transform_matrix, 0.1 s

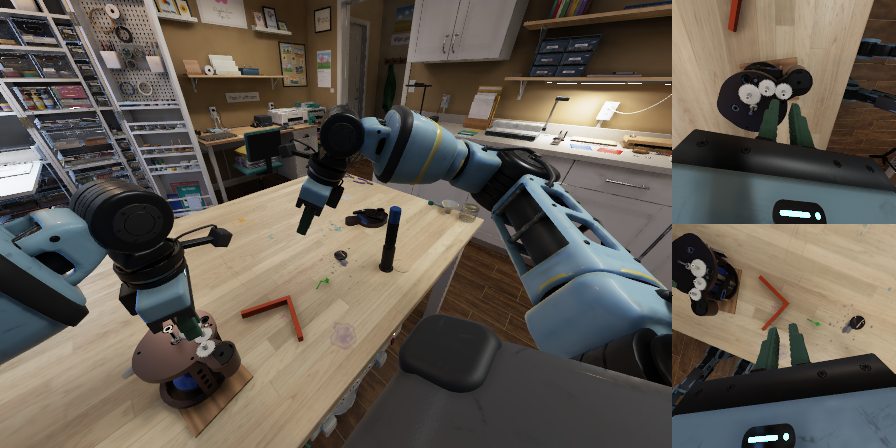R 522 -296 271, 30 21 -93, 57 -82 0, 15. L 504 -47 202, 0 0 -100, -98 19 0, 15. Base. Head -45 33. Camera 189 -63 537, 60 -59 -55, -70 -71 0
right matrix: 0.762 0.572 0.304 0.522 0.530 -0.820 0.215 -0.296 0.372 -0.002 -0.928 0.271; gripper: 0.015
left matrix: -0.190 -0.982 -0.002 0.504 -0.982 0.190 -0.003 -0.047 0.003 0.001 -1.000 0.202; gripper: 0.015
base: 0.000 0.000 0.000
head: -0.779 0.578

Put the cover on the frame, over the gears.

right matrix: 0.762 0.572 0.304 0.522 0.530 -0.820 0.215 -0.297 0.372 -0.002 -0.928 0.271
head: -0.790 0.576
